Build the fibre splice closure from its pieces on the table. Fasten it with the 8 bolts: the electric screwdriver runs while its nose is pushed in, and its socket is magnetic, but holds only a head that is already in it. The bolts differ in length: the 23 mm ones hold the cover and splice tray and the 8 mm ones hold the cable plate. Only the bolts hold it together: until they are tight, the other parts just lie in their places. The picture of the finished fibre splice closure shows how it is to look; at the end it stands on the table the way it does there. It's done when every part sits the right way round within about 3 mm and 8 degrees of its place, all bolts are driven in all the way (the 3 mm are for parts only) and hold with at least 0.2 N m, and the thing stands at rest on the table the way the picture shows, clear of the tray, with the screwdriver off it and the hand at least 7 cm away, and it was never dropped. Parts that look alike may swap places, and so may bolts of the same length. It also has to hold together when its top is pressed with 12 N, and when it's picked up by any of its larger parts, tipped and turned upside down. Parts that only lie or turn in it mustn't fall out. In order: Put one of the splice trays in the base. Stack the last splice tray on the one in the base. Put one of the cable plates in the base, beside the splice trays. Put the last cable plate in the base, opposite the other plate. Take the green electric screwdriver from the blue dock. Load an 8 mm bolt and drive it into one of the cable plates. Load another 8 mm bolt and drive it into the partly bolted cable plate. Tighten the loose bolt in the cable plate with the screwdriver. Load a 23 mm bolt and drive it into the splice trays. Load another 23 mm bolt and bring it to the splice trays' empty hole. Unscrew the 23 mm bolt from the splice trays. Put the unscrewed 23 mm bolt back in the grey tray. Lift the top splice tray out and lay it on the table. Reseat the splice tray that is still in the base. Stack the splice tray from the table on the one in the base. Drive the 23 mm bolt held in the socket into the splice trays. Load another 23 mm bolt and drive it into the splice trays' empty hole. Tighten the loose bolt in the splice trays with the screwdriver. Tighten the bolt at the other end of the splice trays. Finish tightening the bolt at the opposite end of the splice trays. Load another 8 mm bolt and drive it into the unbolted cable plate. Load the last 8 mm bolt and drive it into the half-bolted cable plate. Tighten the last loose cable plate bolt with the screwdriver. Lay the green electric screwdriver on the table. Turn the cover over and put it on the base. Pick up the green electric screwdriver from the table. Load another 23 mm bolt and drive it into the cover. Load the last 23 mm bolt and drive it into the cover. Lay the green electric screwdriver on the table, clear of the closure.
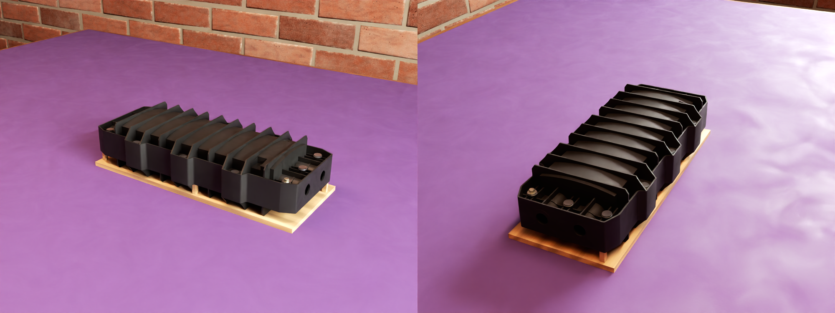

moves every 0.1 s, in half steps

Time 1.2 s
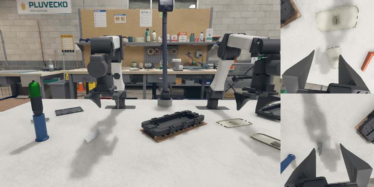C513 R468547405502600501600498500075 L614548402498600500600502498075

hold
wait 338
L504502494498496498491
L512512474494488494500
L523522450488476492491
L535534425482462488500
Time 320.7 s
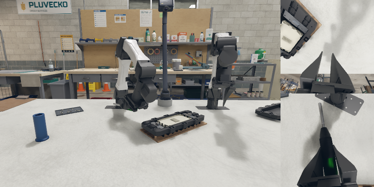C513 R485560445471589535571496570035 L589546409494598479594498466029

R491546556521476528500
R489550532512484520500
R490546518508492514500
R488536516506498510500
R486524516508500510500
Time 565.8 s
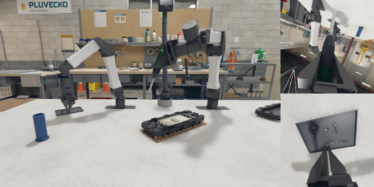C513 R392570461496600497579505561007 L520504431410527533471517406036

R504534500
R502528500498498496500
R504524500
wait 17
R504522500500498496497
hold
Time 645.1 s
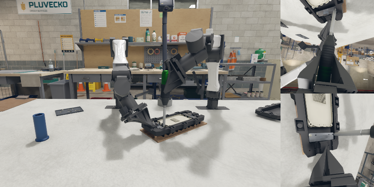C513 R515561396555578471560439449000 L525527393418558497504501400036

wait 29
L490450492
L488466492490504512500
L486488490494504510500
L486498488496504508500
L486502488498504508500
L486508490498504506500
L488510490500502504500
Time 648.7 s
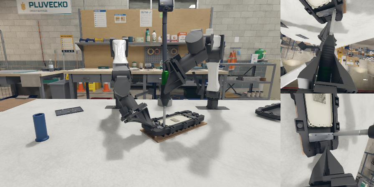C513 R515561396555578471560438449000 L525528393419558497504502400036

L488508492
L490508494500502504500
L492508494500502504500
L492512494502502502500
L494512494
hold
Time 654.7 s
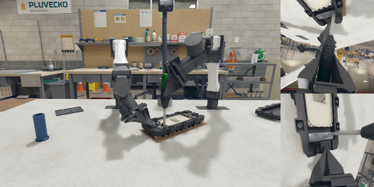C513 R515561396555578471560438449000 L525531393420560498505503400036

L543616537
hold
hold
L539614533537492467500
L535610529535494469500
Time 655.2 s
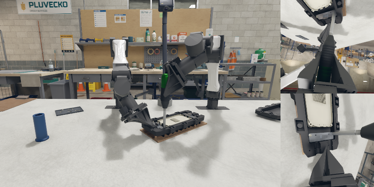C513 R515561396555578471560438449000 L525531393420560498505503400036

L530606523531494473500
L524600516524496476500
L522596514
L522598514522496476500
hold
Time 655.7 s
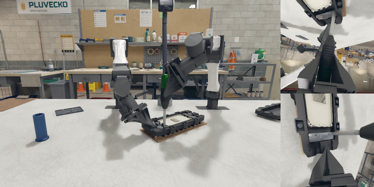C513 R515561396555578471560438449000 L525531393420560498505503400036

hold
hold
hold
hold
hold
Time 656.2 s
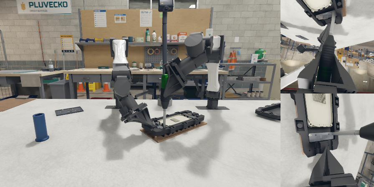C513 R515561396555578471560438449000 L524531393420560498505503400036

hold
hold
hold
hold
hold
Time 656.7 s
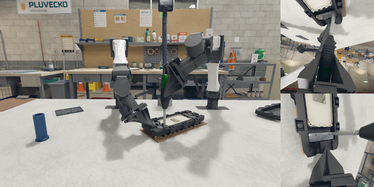C513 R515561396555578471560438449000 L524532393420560498505503400036

L524596512
hold
hold
hold
hold
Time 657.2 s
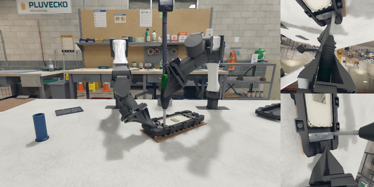C513 R515561396555578471560438449000 L524532393420560498505504400036

hold
hold
hold
hold
hold
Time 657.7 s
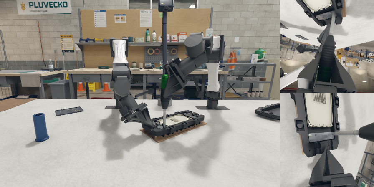C513 R515561396555578471560438449000 L524532393420560498505504400036

hold
hold
hold
L524596514
hold
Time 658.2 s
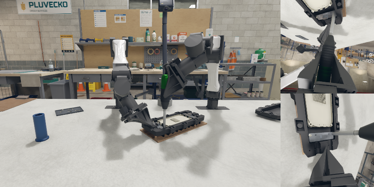C513 R515561396555578471560438449000 L524532393420560498505504400036

hold
hold
hold
hold
hold
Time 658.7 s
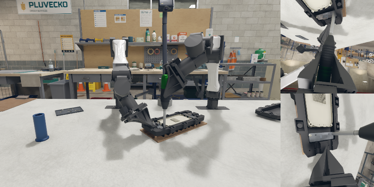C513 R515561396555578471560438449000 L524532393420560498505504400036

hold
hold
hold
hold
hold
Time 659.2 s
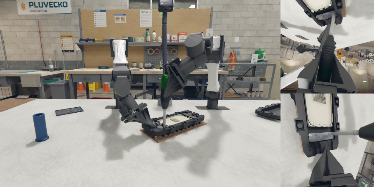C513 R515561396555578471560438449000 L524532393420560498505504400036

L524598512
hold
hold
L522598512
L522600512
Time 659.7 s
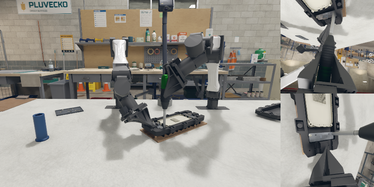C513 R515561396555578471560438449000 L524532393420560498505504400036

hold
hold
hold
L524600512
hold
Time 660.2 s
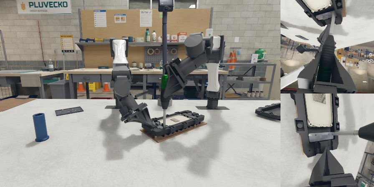C513 R515561396555578471560438449000 L524532393420560498505504400036

hold
hold
hold
hold
hold
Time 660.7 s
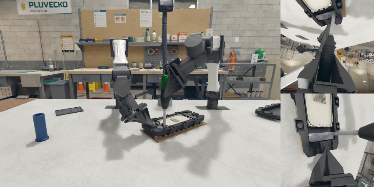C513 R515561396555578471560438449000 L524532393420560498505504400036

hold
hold
hold
hold
hold
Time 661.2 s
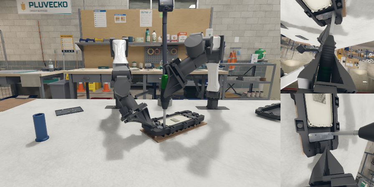C513 R515561396555578471560438449000 L524532393420560498505504400036

hold
hold
hold
hold
hold
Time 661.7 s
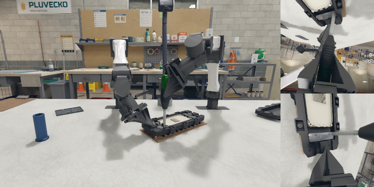C513 R515561396555578471560438449000 L524532393420560498505504400036

hold
hold
hold
hold
hold
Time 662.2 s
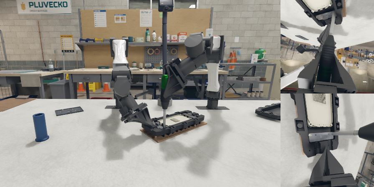C513 R515561396555578471560438449000 L524532393420560498505504400036

hold
hold
hold
hold
hold
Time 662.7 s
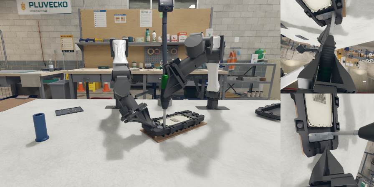C513 R515561396555578471560438449000 L524532393420560498505504400036

hold
hold
hold
hold
hold
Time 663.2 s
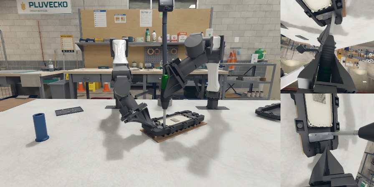C513 R515561396555578471560438449000 L524532393420560498505504400036

hold
hold
L522592512522498478500
L514558506514498486500
L508516502504500494500
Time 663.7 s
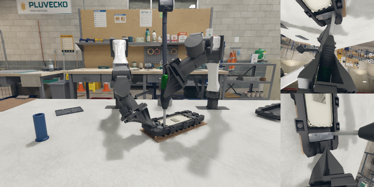C513 R515561396555578471560438449000 L525532392420560498505504400036

L502478502496500502500
L498444504488502510500
L494416502480504518500
L488394502476506522500
L486378500472506525500
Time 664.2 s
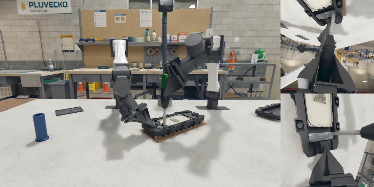C513 R515561396555578471560438449000 L524530393419559498505503400036

L484362502467508529500
L486356502465508529500
L488354502
L490360504467506527500
L494370506470504525500
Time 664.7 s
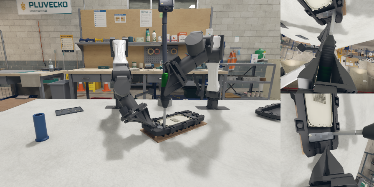C513 R515561396555578471560438449000 L524528393419558497505502400036

L496384506474504522500
L496402504
L494418502480504516500
L494424502
hold
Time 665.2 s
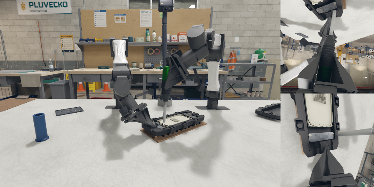C513 R515561396555578471560438449000 L525523394417556495505499400036

hold
hold
hold
hold
hold
